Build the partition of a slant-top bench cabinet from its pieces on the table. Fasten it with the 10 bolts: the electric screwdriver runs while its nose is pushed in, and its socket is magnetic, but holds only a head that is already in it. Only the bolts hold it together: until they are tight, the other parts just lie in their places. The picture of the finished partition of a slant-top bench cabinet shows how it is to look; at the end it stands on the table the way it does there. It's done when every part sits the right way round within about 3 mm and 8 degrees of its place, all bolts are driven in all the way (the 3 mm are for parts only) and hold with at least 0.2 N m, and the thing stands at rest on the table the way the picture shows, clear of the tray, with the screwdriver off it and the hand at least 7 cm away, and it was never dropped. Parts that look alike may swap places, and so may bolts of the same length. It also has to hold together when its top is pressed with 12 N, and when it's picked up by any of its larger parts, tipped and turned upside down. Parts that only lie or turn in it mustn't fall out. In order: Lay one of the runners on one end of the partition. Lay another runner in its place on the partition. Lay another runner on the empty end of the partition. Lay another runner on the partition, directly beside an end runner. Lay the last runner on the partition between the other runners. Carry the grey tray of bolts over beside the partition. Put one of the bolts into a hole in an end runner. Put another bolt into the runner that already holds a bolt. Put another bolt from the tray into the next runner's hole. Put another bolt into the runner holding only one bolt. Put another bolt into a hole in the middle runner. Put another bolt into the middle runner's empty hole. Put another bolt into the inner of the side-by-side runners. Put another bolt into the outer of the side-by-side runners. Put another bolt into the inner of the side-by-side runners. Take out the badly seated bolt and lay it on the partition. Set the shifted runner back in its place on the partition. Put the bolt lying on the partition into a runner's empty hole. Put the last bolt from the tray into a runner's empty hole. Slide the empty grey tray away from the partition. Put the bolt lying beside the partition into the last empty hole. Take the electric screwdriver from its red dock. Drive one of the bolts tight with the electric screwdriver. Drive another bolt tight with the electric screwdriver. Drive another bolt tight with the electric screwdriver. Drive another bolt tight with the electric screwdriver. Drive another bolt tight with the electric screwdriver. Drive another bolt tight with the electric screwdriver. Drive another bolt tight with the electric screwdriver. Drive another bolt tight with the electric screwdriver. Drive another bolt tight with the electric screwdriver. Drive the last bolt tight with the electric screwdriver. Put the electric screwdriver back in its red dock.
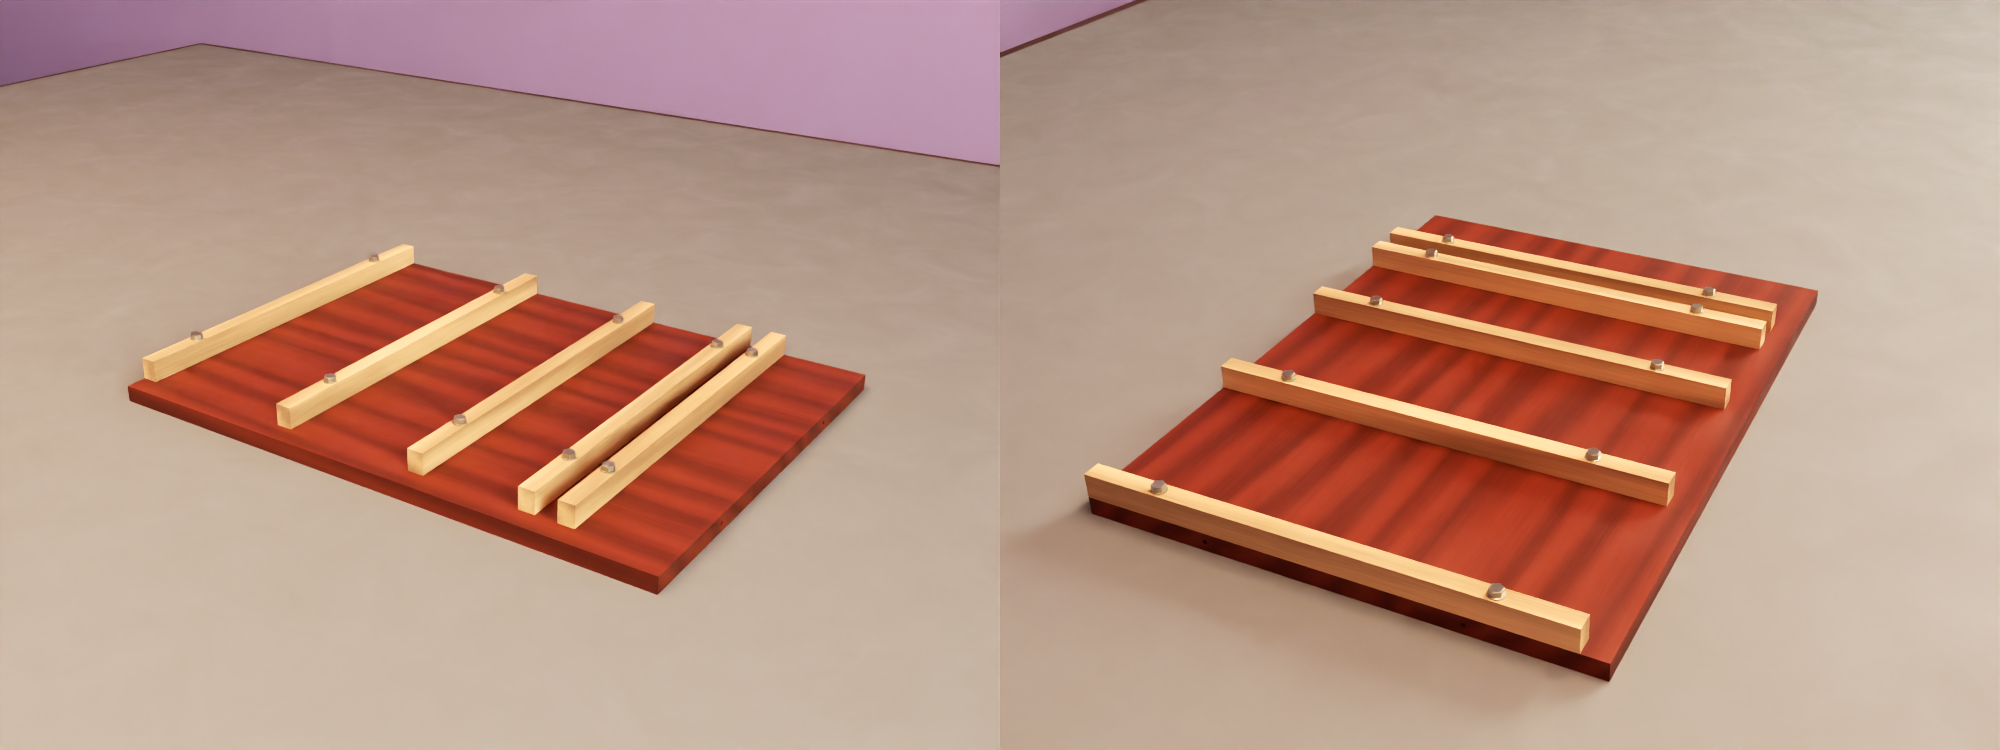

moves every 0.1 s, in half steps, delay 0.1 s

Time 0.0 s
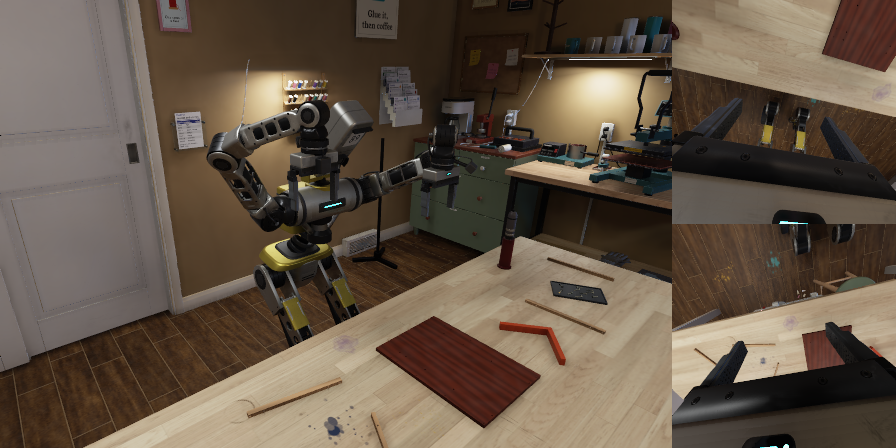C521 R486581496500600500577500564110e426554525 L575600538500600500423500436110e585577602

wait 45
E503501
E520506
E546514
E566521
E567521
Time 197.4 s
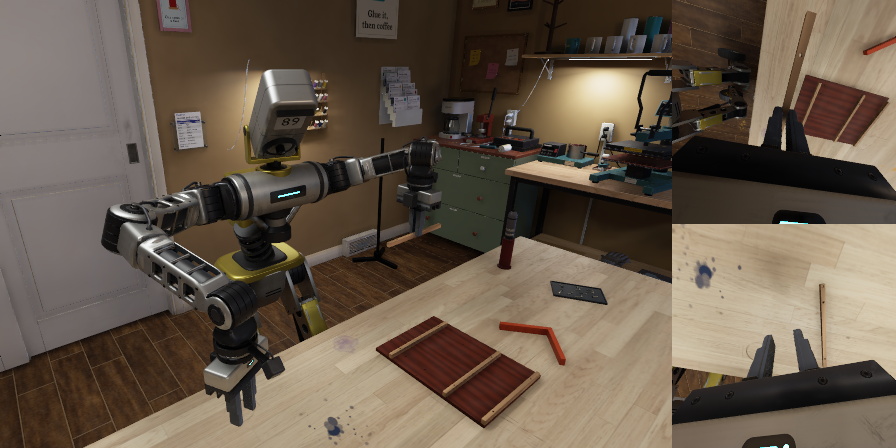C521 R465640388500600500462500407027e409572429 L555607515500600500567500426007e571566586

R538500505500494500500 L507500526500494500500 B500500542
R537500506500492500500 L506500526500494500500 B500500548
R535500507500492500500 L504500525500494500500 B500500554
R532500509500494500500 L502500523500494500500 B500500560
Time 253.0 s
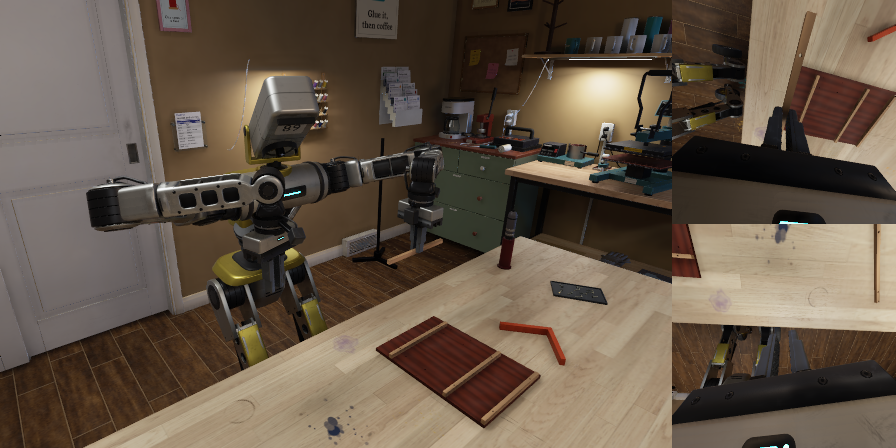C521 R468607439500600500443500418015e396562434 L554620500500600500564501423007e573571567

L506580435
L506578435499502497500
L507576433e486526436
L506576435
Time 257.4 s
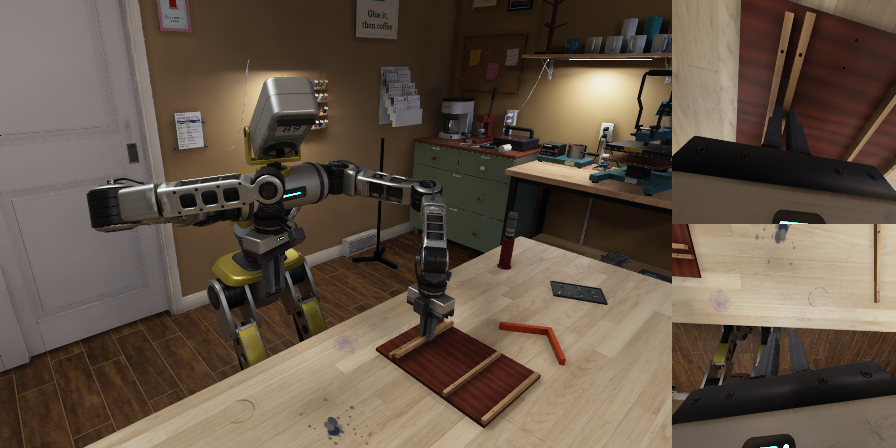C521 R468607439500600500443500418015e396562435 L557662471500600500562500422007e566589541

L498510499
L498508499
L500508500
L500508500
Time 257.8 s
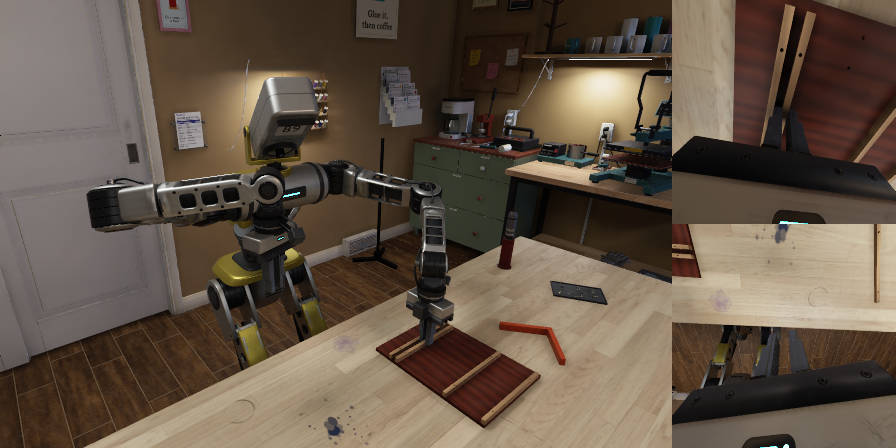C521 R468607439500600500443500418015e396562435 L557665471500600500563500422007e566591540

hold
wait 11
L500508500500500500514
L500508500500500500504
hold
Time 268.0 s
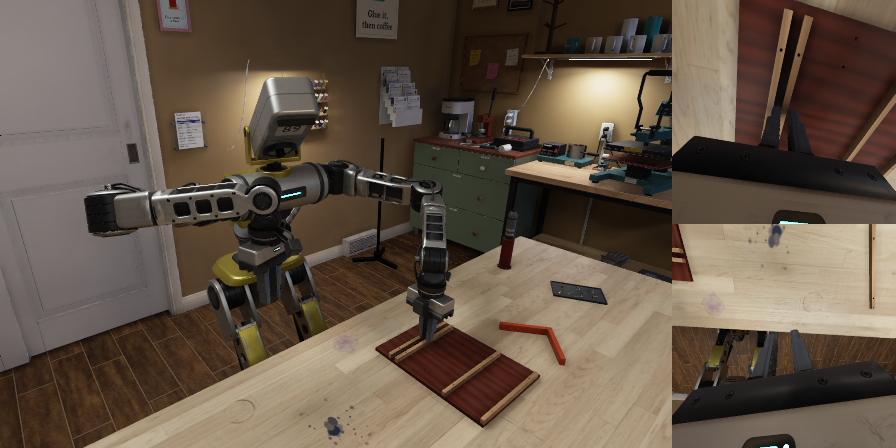C521 R465613430500600500445500416020e394566434 L557659472500600500563500422011e566588542

R486550425500494500504 L499432530
R483552424500494500500e493518497 L500428548
R479552422498494499500 L498428561
R480550420498494499500 L494424565
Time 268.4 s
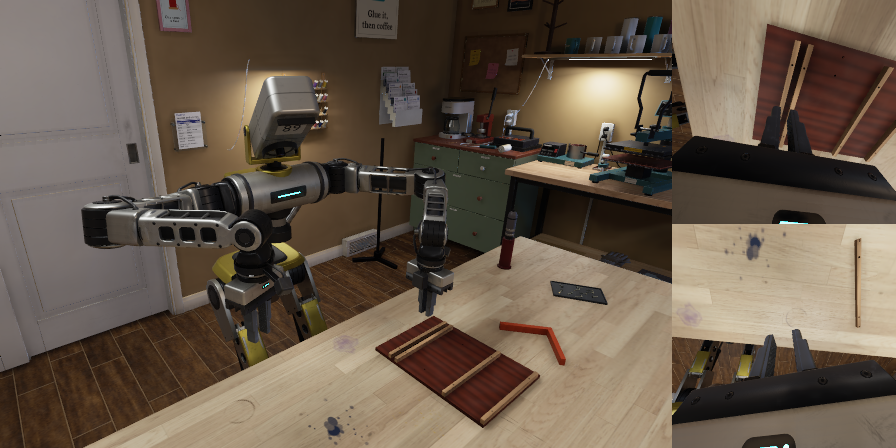C521 R461624413500600500449501414024e392571433 L557643481500600499563499422011e571579552

R480552420500494500500 L491424566
R481550423500494500500 L489422566
R482544425498494499504 L491420566
R487538434498494499500 L494418565
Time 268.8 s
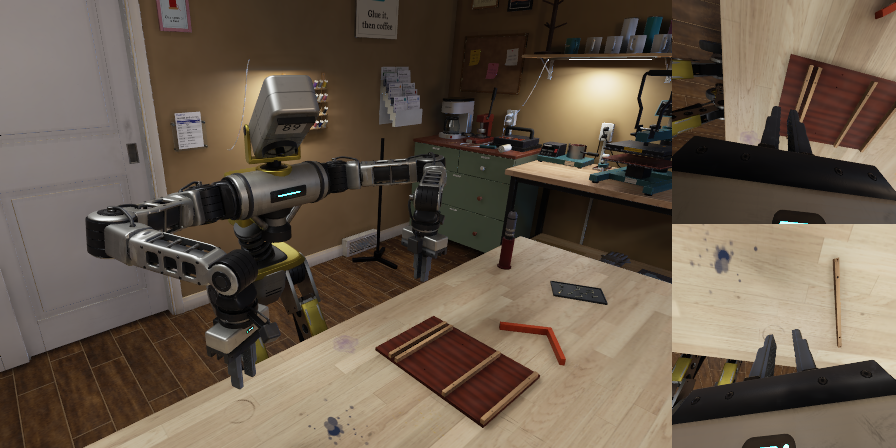C521 R457634398500600501453501412024e394574432 L555629494500600499563499422011e573574563

R490532445498494499497 L497418563
R492522461 L500426557e496472551
R494514475497498501500 L499440550
L498458537
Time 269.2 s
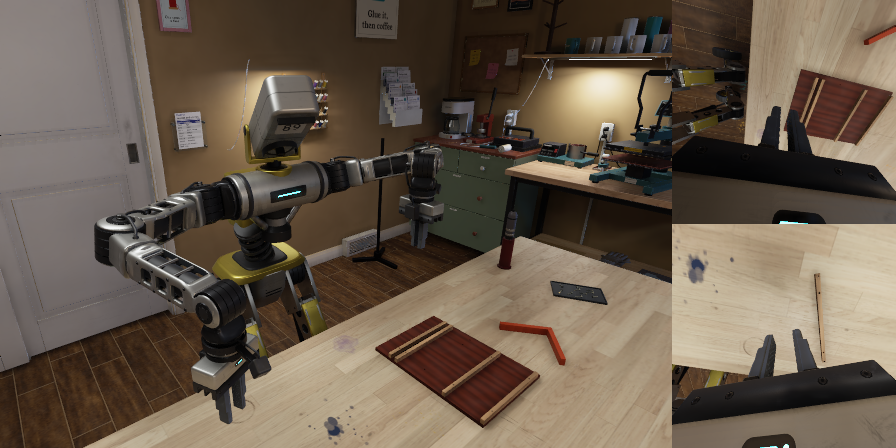C521 R455640387500600501456501410025e398577431 L555612507500600499563499422011e573568575

L501476521
L500490509
hold
hold
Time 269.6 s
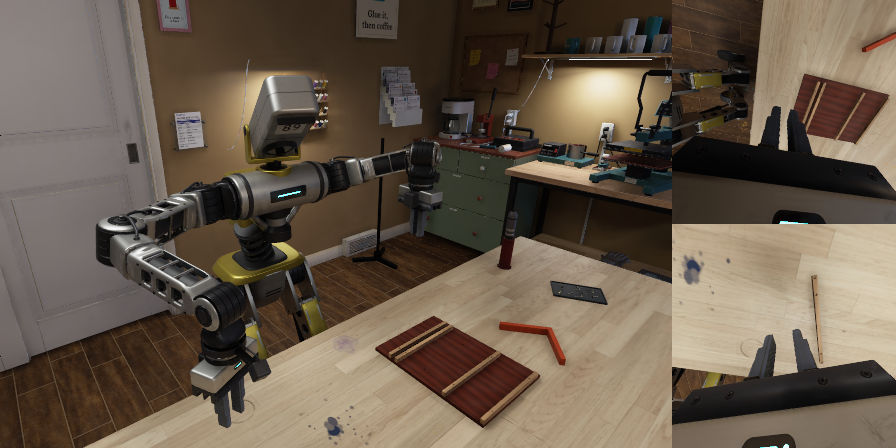C521 R455640387500600500456500410025e398578431 L554607511500600500563500422011e572567580

hold
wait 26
R498502499
R496508494
R493516490
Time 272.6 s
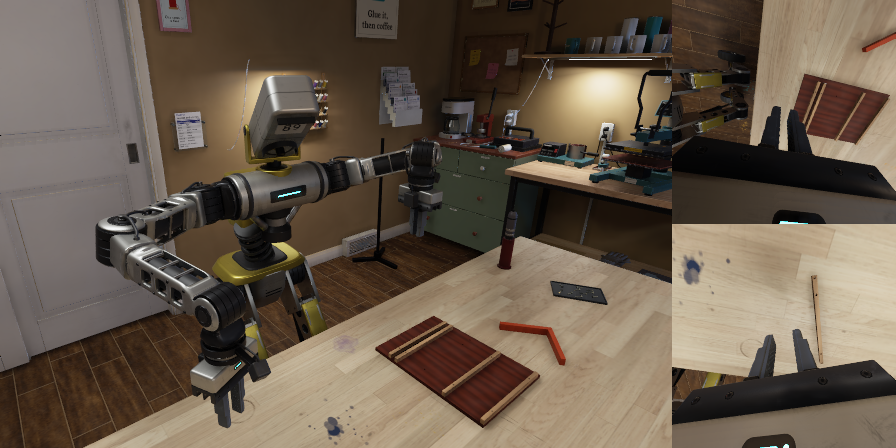C521 R455641387500600500456500410025e398578431 L554607511500600500563500422011e572567580

R488526483
R482534476
R478542468
R477546460
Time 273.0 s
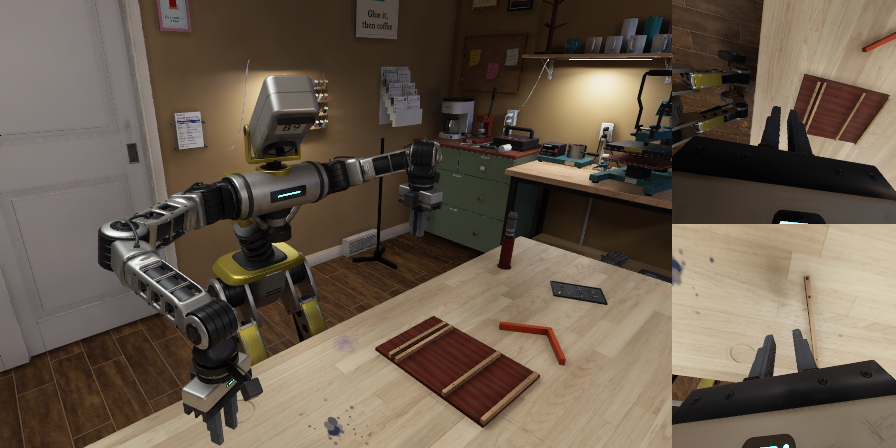C521 R451648381500600500456500410025e400581430 L554607511500600500563500422011e572567580

R477548459500502500500
R478546461
R484544468
R489540477
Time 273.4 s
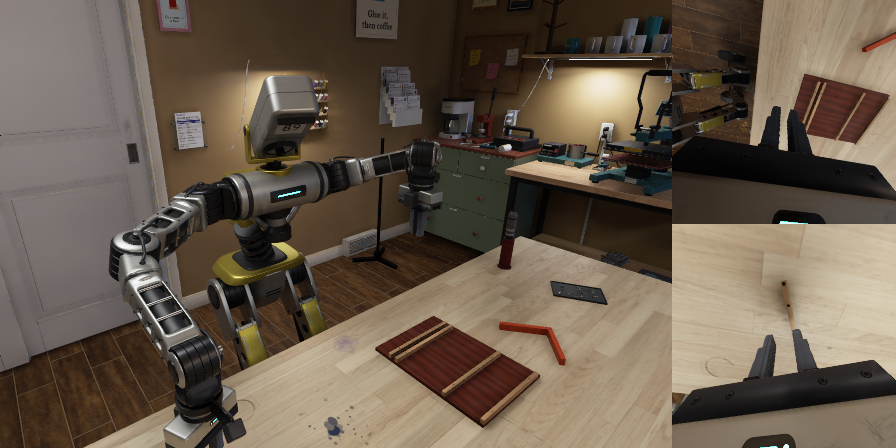C521 R447657374500600500455500411025e404585430 L554607511500600500563500422011e572567580

R495534487
R498528495
R498526499
R500522500
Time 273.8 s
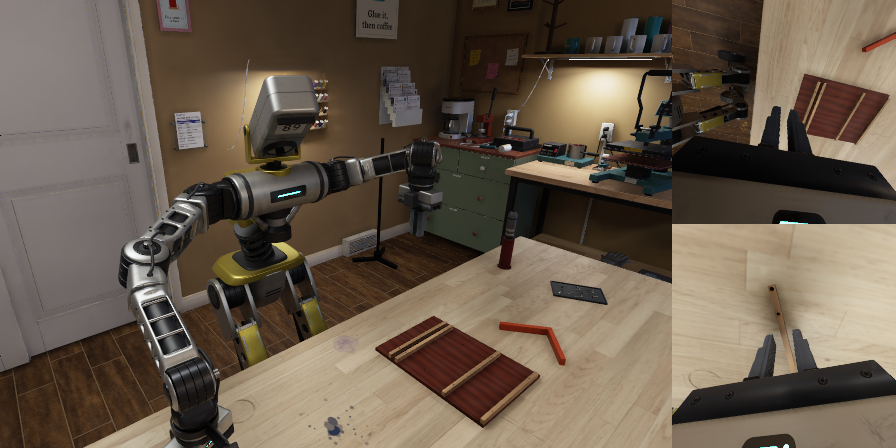C521 R446664371500600500455500411025e408589429 L554607511500600500563500422011e572567580

R500516500
R500510500
hold
hold
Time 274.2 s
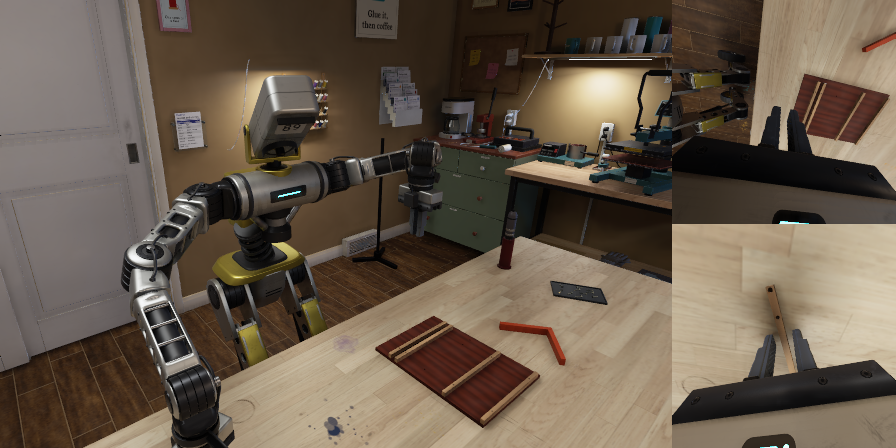C521 R446668371500600500455500410025e409591430 L554607511500600500563500422011e572567580

R500500500500500500475
hold
hold
hold
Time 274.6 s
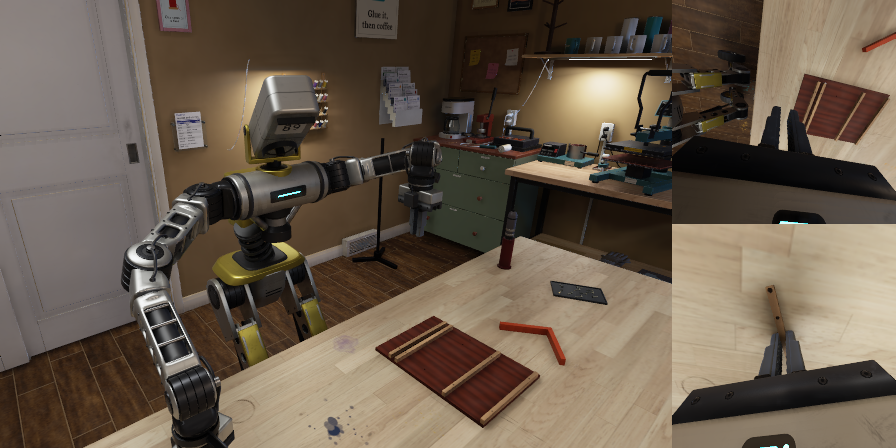C521 R446668371500600500455500410007e409591430 L554607511500600500563500422011e572567580

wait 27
R500498500 L501500498
R500492500 L496504489495492506500
R498484499 L489510477491484514505
R500470500501500498500 L484518459484472526500
R505458503 L480524440479460536500
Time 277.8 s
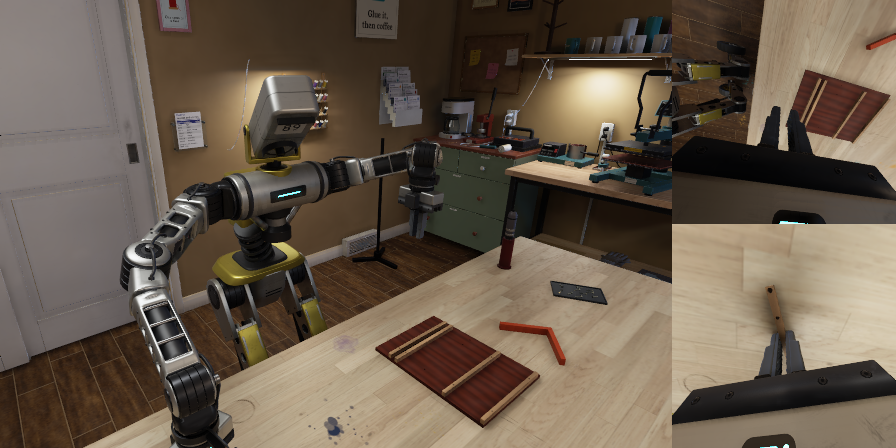C521 R446666371500600500455500410007e408591430 L553608509495600497567501426016e572568579

R520452514507502494500e496474498 L476530429479450545500
R535454525513506486500 L472532423479446554505e505532498
R556460541522508477500 L470532418483446560500
R572468553527510471500 L471530416487448562503
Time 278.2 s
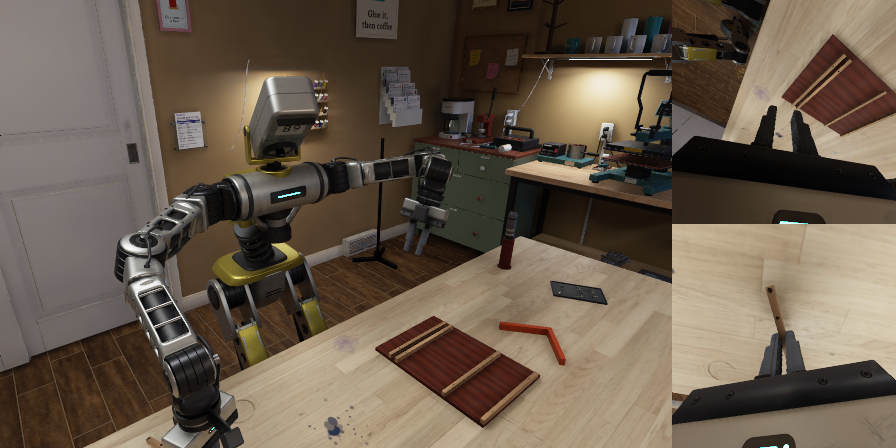C521 R450656374505600505454507412007e406585429 L548614494468591475586517452021e574574579

R581476562533512467500 L469532415489452566500
R584476566537512464500 L471530416492456569500
R585476568537512464500 L473532417497462573500
R589476570536512466500 L474534418500466575500
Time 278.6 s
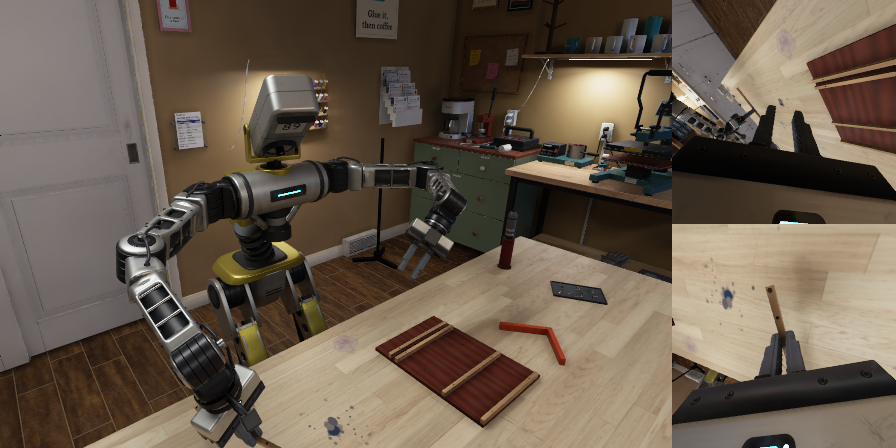C521 R467650387530592526452538421007e407587429 L541621476441566453580557480024e574585574

R590474568538510467500 L474534418502472576500
R592472567540510466500 L476532423504478577500
R590474568539510468500 L477528430506482573500
R586476571539508468500 L480520438505488566500
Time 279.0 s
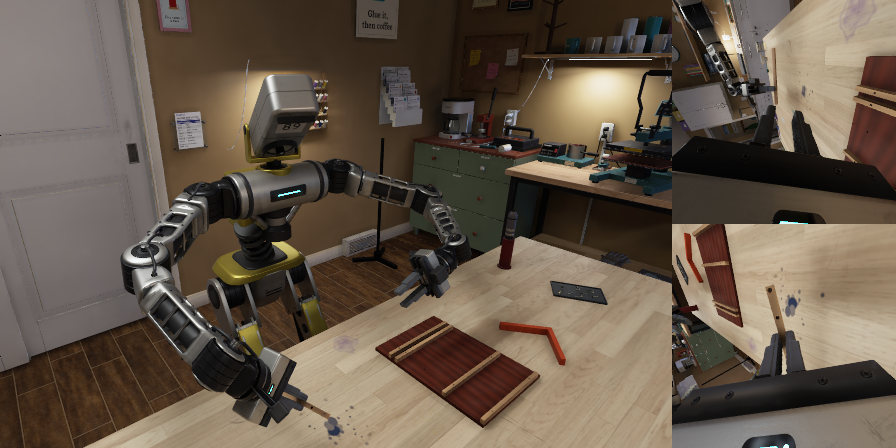C521 R486644402554571546460569440007e409592430 L536628458425529440539592495024e571602562

R586474571539506468500 L484512453503492550500
R585474568540506470500 L490508469503496532500
R583472567540506470500 L496504485
R580472566538504471500
